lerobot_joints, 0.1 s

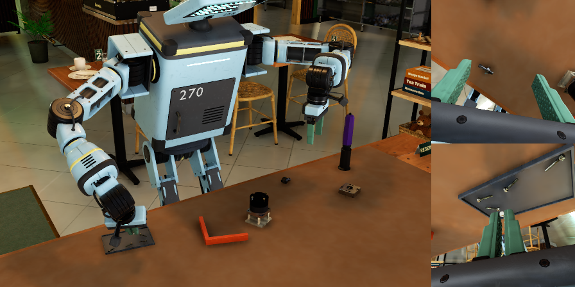R joints 89 60 -100 74 114 -85 36, 390 -414 51, -46 33 -82, -50 -87 -7, 6. L joints 106 54 -89 117 88 -90 92, 430 247 224, 0 0 -100, 50 -87 0, 80. Torso joints 465. Camera 1559 -826 870, -78 47 -40, 52 86 -1
{"right_j1.pos": 89.1, "right_j2.pos": 60.1, "right_j3.pos": -100.5, "right_j4.pos": 74.2, "right_j5.pos": 114.1, "right_j6.pos": -84.5, "right_j7.pos": 35.8, "right_grip.pos": 6, "left_j1.pos": 106.1, "left_j2.pos": 54.4, "left_j3.pos": -88.7, "left_j4.pos": 116.6, "left_j5.pos": 88.2, "left_j6.pos": -89.8, "left_j7.pos": 92.1, "left_grip.pos": 73, "t1.pos": 465.2}

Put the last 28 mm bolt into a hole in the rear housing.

{"right_j1.pos": 90.6, "right_j2.pos": 63.3, "right_j3.pos": -99.4, "right_j4.pos": 89.4, "right_j5.pos": 107.8, "right_j6.pos": -73.9, "right_j7.pos": 43.8, "right_grip.pos": 3, "left_j1.pos": 106.0, "left_j2.pos": 54.3, "left_j3.pos": -88.7, "left_j4.pos": 116.5, "left_j5.pos": 88.1, "left_j6.pos": -89.7, "left_j7.pos": 92.0, "left_grip.pos": 73, "t1.pos": 465.5}
